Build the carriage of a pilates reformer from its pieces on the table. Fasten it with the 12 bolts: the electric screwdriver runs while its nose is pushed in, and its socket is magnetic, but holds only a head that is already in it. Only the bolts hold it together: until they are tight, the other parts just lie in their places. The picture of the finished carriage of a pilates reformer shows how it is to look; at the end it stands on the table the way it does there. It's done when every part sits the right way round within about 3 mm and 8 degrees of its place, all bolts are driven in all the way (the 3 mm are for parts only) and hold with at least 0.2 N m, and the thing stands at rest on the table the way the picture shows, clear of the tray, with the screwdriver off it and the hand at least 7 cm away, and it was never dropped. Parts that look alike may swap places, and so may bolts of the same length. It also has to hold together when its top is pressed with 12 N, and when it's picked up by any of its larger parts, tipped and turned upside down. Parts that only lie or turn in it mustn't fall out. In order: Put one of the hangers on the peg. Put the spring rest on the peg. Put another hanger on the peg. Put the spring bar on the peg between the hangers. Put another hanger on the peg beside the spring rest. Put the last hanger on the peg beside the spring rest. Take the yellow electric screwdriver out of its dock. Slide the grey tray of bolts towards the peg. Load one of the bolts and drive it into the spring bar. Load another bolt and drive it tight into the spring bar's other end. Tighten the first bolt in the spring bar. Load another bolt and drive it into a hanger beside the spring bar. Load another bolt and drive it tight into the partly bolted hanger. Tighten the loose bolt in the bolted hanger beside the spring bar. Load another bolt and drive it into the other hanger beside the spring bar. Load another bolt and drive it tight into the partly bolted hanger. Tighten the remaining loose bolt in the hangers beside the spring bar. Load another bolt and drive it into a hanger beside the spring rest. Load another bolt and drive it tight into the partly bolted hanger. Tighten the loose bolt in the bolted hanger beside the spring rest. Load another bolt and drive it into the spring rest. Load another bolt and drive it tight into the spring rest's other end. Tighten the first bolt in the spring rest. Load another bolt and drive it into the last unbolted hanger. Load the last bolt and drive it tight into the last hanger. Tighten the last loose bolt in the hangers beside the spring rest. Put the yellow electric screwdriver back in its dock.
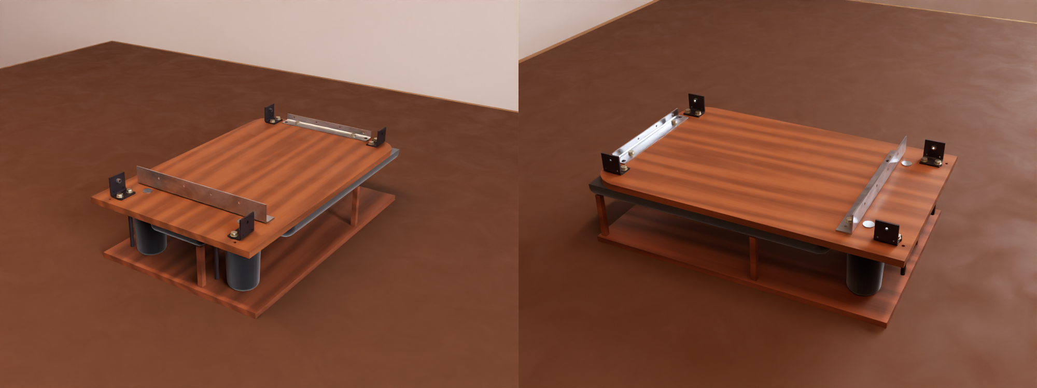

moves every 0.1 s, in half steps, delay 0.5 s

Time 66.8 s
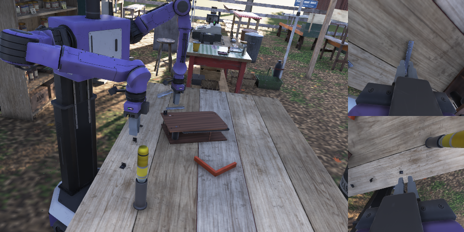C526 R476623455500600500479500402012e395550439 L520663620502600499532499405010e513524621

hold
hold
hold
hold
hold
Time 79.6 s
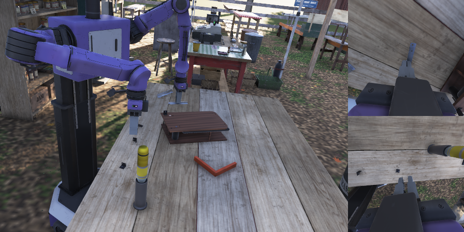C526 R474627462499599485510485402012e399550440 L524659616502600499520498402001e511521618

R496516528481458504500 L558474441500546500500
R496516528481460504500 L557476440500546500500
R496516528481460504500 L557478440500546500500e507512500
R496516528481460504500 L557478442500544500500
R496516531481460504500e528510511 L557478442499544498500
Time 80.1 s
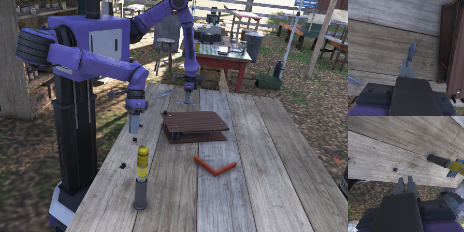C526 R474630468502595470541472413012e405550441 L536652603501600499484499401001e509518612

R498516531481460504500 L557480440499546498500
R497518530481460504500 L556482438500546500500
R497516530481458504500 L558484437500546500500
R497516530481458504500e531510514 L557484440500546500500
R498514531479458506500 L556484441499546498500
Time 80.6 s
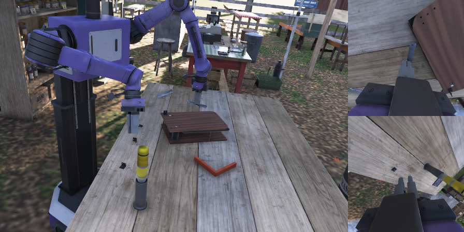C526 R473634474510590458566462435012e411551443 L548647591500600499451499413001e510520610

R498516531481460504500 L556484441499544498500
R500514533481460504500e533514518 L556488441499544498500
R500514533481460504500 L558490441500544500500
R500514533481460504500 L557492442500544500500
R498516531481460504500 L547504450500538500500
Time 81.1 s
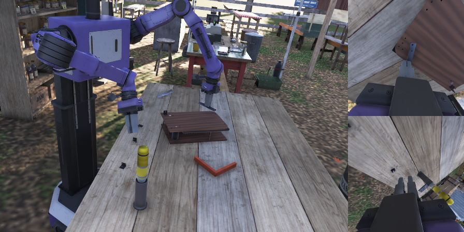C526 R473638481522584450584457465012e418552446 L561643577500600499424499435001e513526608

R497516532482458506500e527514520 L536514461499530498500
R498516534481458504500 L520526477499518498500
R500514533481458504500 L510528490
R498516534481460504500e528514524 L503522498
R498516534481460504504
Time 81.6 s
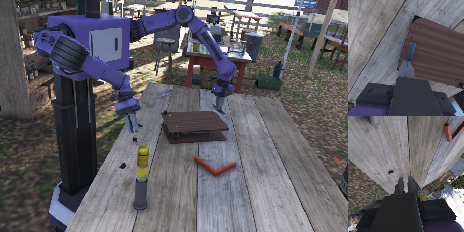C526 R473641488535577447591458499012e426555450 L574641565499600499406498465001e518535603

R496516535481460504500
R499514536481458504500
R498516537481460504497e526512525 L498500501
R498516537481460504500
R498516534481460504500
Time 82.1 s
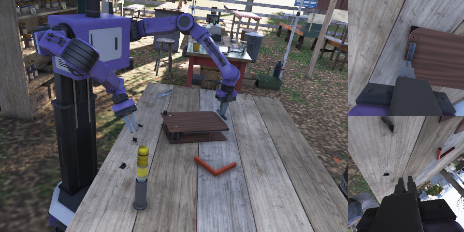C526 R472645496549571449587464534012e432557455 L577646561499600498403499475001e520544599

R501516534479458506500
R499516536479458506500e524502529
R498516537482458506500
R498514537482460506500
R498516537481460504500
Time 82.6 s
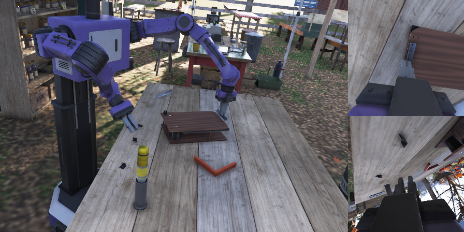C526 R472648504562566456573474564013e438560461 L577646561499600498403499475001e520544600

R496518538481460504500
R495520536484462505500
R498526527488472504500
R499532516492484503500e512520519
R499526506
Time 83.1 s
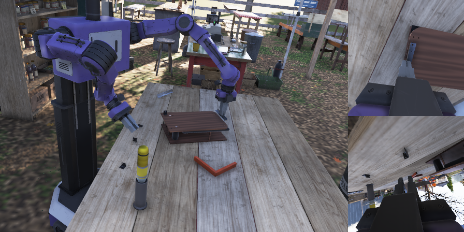C526 R472652511571563468549489586013e444560468 L577646561499600498403499475001e520545600

R498514501500498500500
L499500498
hold
hold
hold
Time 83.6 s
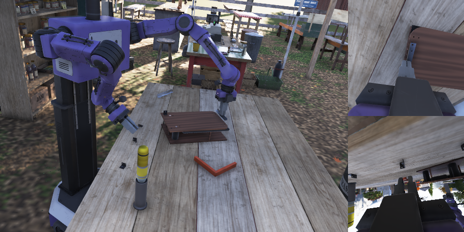C526 R471657518575562477529500596013e449561476 L577646561499600498403499475001e520545600

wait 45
L500500500
L500506500
L500514500
L500522500
L498524501502502499500
L498518501
L498514501
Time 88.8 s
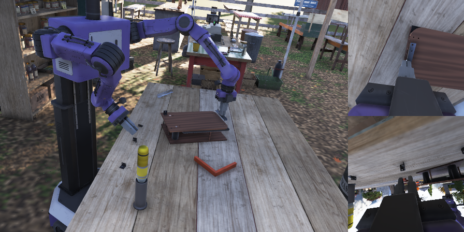C526 R471658518576562478529499596013e449563476 L577646561499600498403499475001e520544600

L500510500
L500508500
hold
hold
hold
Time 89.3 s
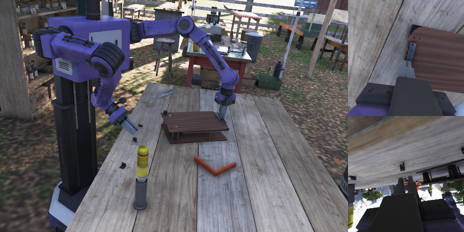C526 R471658518576562478529499596013e449563476 L577650561500600499403499476001e520547599

hold
hold
hold
hold
hold
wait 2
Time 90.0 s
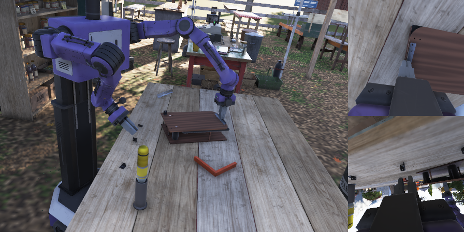C526 R471658518576562478529499596013e449563476 L577651561500600499403500476001e521548598

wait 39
L498502501500500500509
hold
hold
hold
hold
R500506500 L502492499
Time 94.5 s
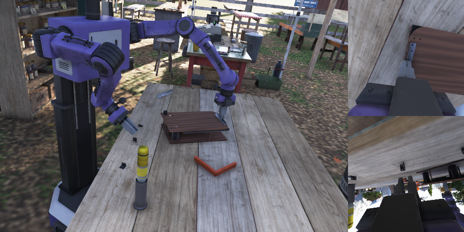C526 R471658518576562478529499596013e449563476 L577651561500600499403500476001e521548598

R498516501 L502484499
R498528501 L500472500
R497536500 L498462501
R497536500 L498464501
R498530501 L500470500
R498520501 L500484500
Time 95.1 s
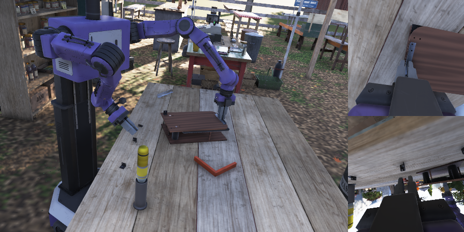C526 R471659518576562478529499596013e449563476 L577651561500600499403500476009e521548598

L500492500
hold
R500500500
hold
hold
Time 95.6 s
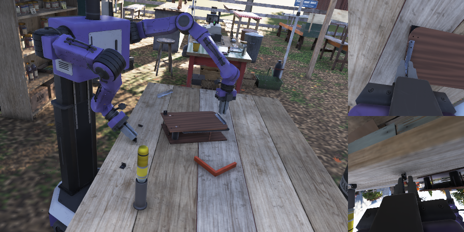C526 R471666518576561478529499596013e450569478 L577644561500600499403500476009e520543600

R500502500
R500506500
R500508500
R500510500
R499510498
R497510500
R497508500
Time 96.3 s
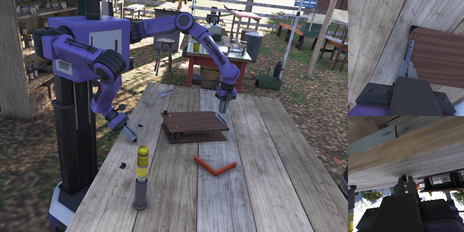C526 R471667518576562478529499596013e450570479 L577644561500600499403500476009e520542600

R500500500
hold
hold
hold
hold
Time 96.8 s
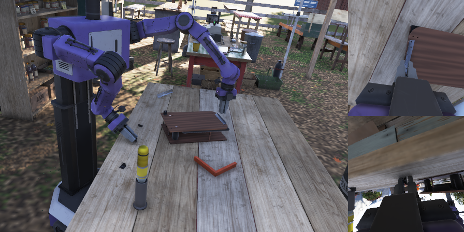C526 R471669518576561478529499596013e450571479 L577644561500600499403500476009e520542600

hold
R500500500500500500497
hold
R500500500500500500497
hold
R500500500500500500497
hold
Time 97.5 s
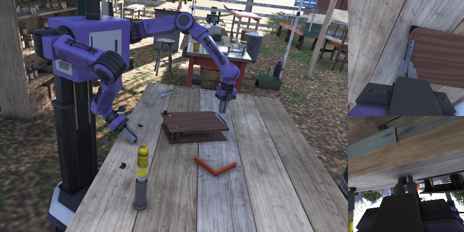C526 R471669518576561478529499596013e450571479 L577644561500600499403500476009e520543600

hold
hold
hold
R500500500500500500507
hold
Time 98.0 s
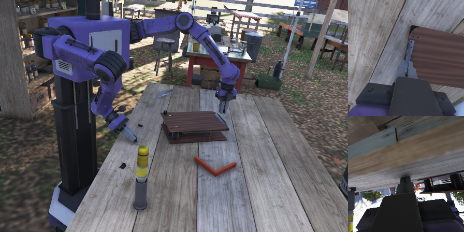C526 R471668518576562478529499596003e450571479 L577644561500600499403500476009e520542600

hold
hold
hold
hold
hold
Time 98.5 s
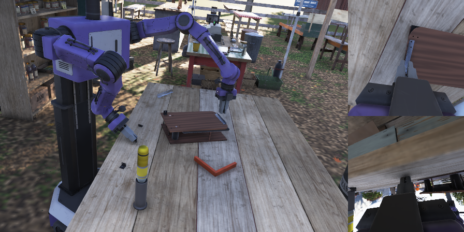C526 R471669518576562478529499596004e450571479 L577644561500600499403500476009e520542600

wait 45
R498496501 L498498504498500501500
R497486500 L494498512498502504500
R500472500 L489494528492504509500
R503458500503504500500 L480492550486508515500
R506454501508508501500 L473486570480510523500
R511460502517516500500 L466482588476512528500
R517472500524524499500 L463480598474514532500
R520482500529530498500e482494466 L466482601473514530500
R523486500532530499500 L471484602469514528500
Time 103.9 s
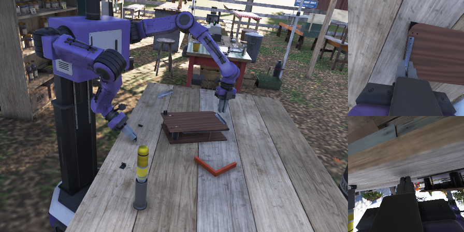C526 R471666518576562478529499596004e450569479 L576643564497600496403496477009e520542602

R523490500532530499500 L477492602466512525500
R523490500532530499500 L481498604465510524500
R524490502533532500500 L482506603464510519500
R524488502533532500500 L485510604464508515500
R524488502534532499500 L490518603463506508500
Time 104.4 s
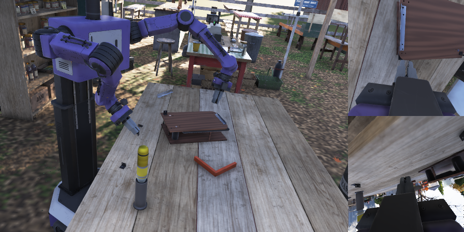C526 R474658518572565476543485589004e448563474 L569639584475595479404473490009e520542625

R523488500532532499500e480506473 L491522604464504502500
R522488503532530499500 L491528604468504497500
R524488502532530499500 L484532605471504492500
R527486502534532499500 L477532602476504485500
R527488502533532500500 L464536602483506480500
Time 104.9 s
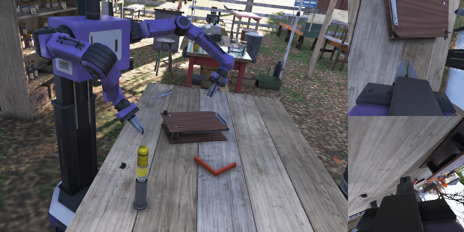C526 R479656518566571477563464569004e444562468 L565639606460581457409458507009e517552643

R525488504533532500500 L455536596489508476500e449508566
R524490502532530499500 L443536590495512474500
R522490503533530498500e481512482 L431532584502514473500e401524594
R522488503533530498500 L419530578507518472500
R522486503533532500500 L414524572510520473500e354570589
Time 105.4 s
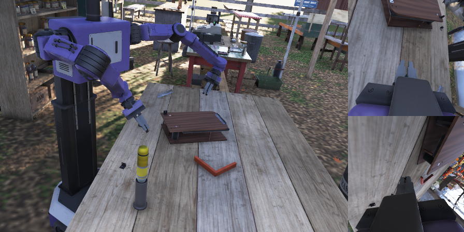C526 R485653519561576479576450541004e440563462 L562646630462571441408466519009e511564654

R522486503533532500500 L409518568511522474500
R524488502533532500500 L406514568514522479500
R524488502532532499500 L404508562516524481500
R524490502532530499500 L398506557515526484500
R524488505532530499500 L392502553516528485500e381510514
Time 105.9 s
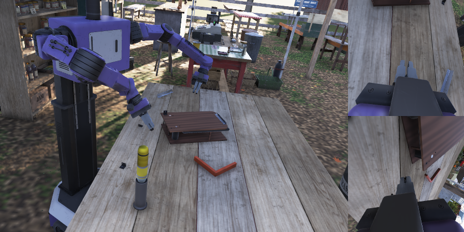C526 R490651520558580485582443508004e436565459 L547654649471577443405485529009e493569673

R525488504534532499500e486518488 L388500551516528488500
R526488505534532499500 L390500550516526488500e384500499
R528490504534532499500e487520492 L393504548514526489500e396474498
R528486504532530499500 L407508540513524490500e423448498
R525490504532530499500 L439524526508516494500e461454502
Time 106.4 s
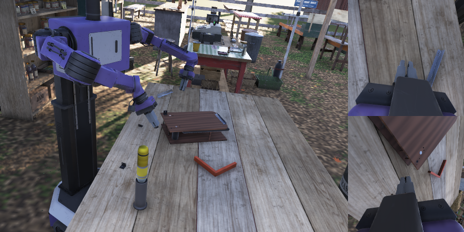C526 R495648520555583491580445474004e433566456 L526656663476587456411497545009e464578684

R525486504532530499500 L468528514e492468503
R526486505533532500500
R526486505533532500500 L498508501500502500500
R525486504534532499500 L500502500
R524486502533532498500e489520496
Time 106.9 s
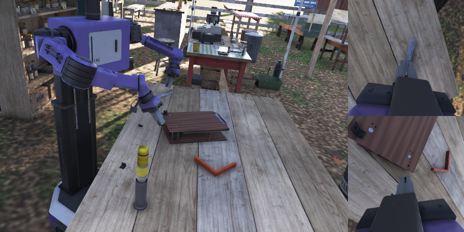C526 R501646521554584500569456443004e431570454 L504657674478593471421500561009e439576684

R524484502533532498500
R524486505532530499500
R526486505532530499500
R525492504530528500500
R520504503526524501500
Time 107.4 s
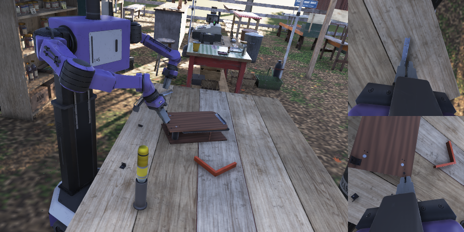C526 R507643522555583508552474419004e429572453 L502661675478594473422500563009e438572684

R513516500517518500500
R507526500e495528504
R502526499
R499518498502500499500
hold
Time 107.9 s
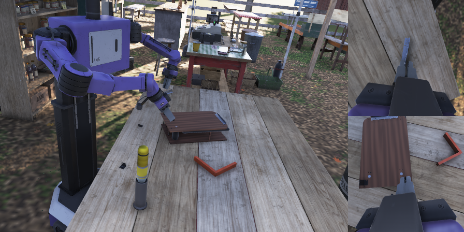C526 R513640523558580514531495405004e428576453 L502661675478594473422500563009e438572684

hold
hold
R500500500
hold
hold
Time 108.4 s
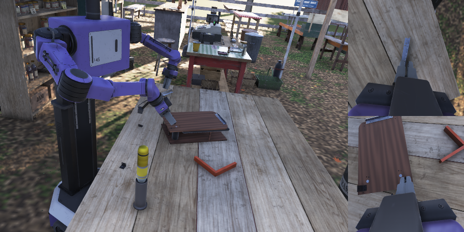C526 R514645523559579516525500403004e427581454 L502661675478594473422500563009e438572684

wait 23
R500502500
R500508500
R503516500498500501500
R503522500
R502522503
R501518502
R500514503
R500510500
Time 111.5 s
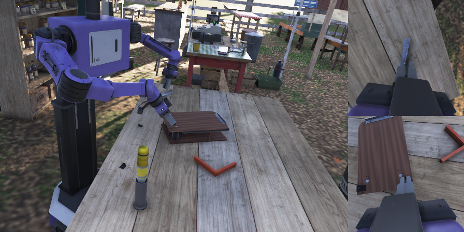C526 R514645523559579516525501403004e427581453 L502661675478594473422500563009e438572684

R498510501
hold
hold
R499502498
hold
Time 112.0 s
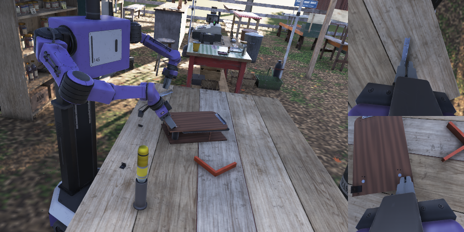C526 R514650523559580515525500403004e428583455 L502661675478594473422500563009e438572684

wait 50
R500502500500500500514
R500502500500500500508
R500500500500500500497
hold
R500496500 L500506500
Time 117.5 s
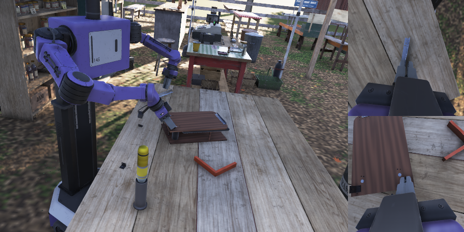C526 R514650523559579515525500403004e427584455 L502661675478594473422500563009e438572684

R502488499 L500518500e510498503
R502476499 L500526500
R502464499 L500530500e518496504
R502460499 L499528498
R500466500500500500503 L498526501
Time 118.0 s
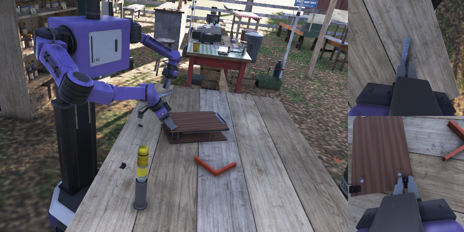C526 R514651523559579515525500403014e427584455 L502661675478594473422500563009e438572684

R500478500 L498520501
R498490501500500500497
L500504500
hold
hold
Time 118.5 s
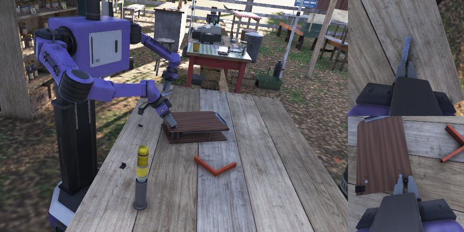C526 R514645523559579515525500403014e428581454 L502666675477593473422500563009e441572685

L500500500500500500497
hold
R500500500500500500503 L500500500500500500497
hold
R500498500500500500497
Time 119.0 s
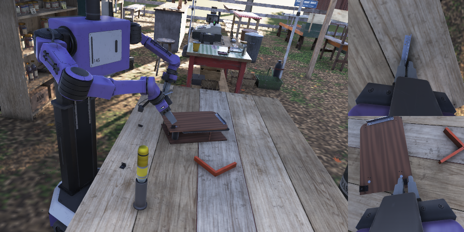C526 R514643523559579515525500403014e428579453 L502668675478594473422500563009e442573685

hold
R500498500500500500497
hold
hold
hold
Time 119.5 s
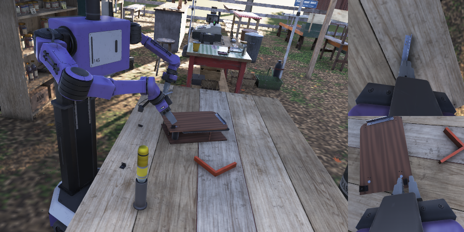C526 R514643523559579515525500403017e428579453 L502668675478594473422500563000e442573685

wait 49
R498500497 L500494500
R493498490 L500484500
R486492478 L502470496500498500500
R476486461e462490473 L503454490
R468480447 L506450471500494500500
R463478440 L506458441500488500500
R466480445 L508470411500482500500e496486501
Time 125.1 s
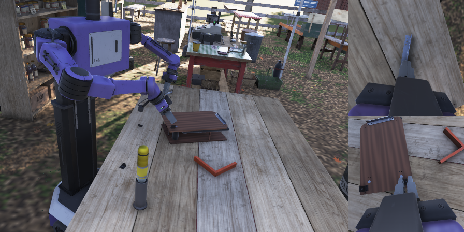C526 R514643523559579515525500403012e428579453 L502668675478594473422500563000e442573685

R476486461 L511476392500478500500
R485492476 L514478385498476501500
L515478384498476501500
L514480385498476501500e525496504
L513480380500476500500
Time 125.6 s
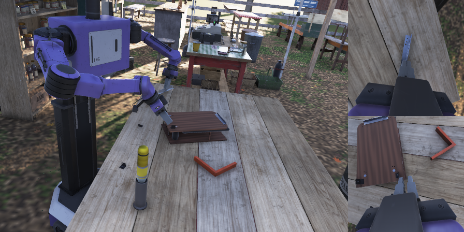C526 R508639513559579515525500403012e419576448 L502659669479594472419500559000e440568685

L510482380500476500500
L510482380500476500500
L511484382497476500500
L514484382497476500500
L514482382497476500500
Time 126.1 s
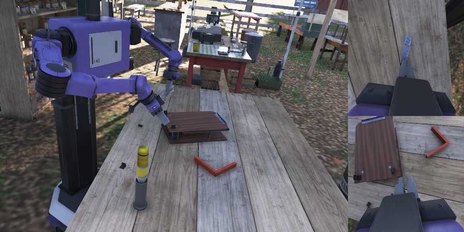C526 R505637509559579515525500403012e414575444 L505655643484594469410499543000e443565686

L511480382500476500500
L508480381500476500500
L508480381499476498500
L511480384497476500500
L512478383497476500500
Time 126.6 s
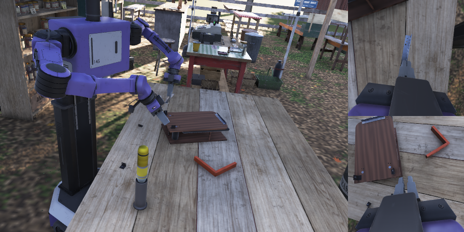C526 R505637509559579515525500403012e414575444 L508651617490594466403499526000e455565686

L514478382500476500500e622498439
L516478381500476500500
L516478381500476500500e618484411
L512480383500476500500
L511480382499476498500e600480393
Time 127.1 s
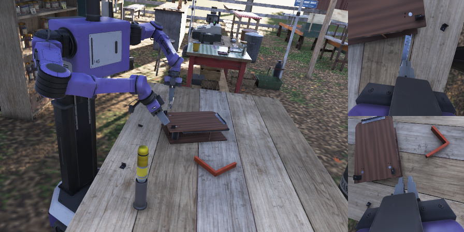C526 R505637509559579515525500403012e414575444 L510647590496593465400499508000e476567682

Re500508500 L513482380499476498500
L513486390499478498500e572484389
Re499510498 L512502413500482500500
L510512443499488498500e532488433
Re500508500 L506528475
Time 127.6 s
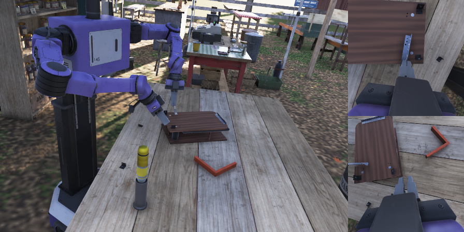C526 R506637509559579515525500403012e414574444 L513642564503594465401499490000e503566665

L505522494e506498485
hold
hold
hold
hold
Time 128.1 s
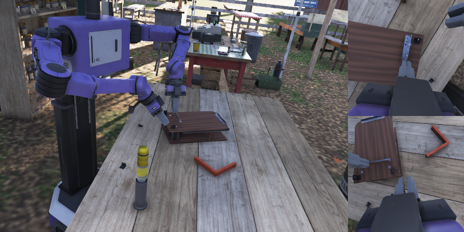C526 R505638509559579515525500403012e414575444 L515642544508594466403499476000e518565642

hold
hold
hold
hold
hold
